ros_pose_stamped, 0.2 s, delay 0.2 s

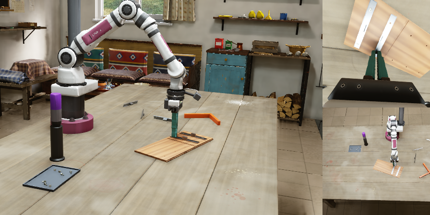R 424 26 784, 1 1 -100, 3 -100 0, 5. Camera 752 -1339 1242, -26 93 -25, 96 28 4
pose: {position: {x: 0.4241, y: 0.0257, z: 0.7839}, orientation: {x: -1.000, y: -0.017, z: -0.006, w: 0.002}}
gripper: {position: 0.0047}

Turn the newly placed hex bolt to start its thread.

pose: {position: {x: 0.4241, y: 0.0257, z: 0.7829}, orientation: {x: -1.000, y: -0.017, z: -0.007, w: 0.002}}
gripper: {position: 0.0227}
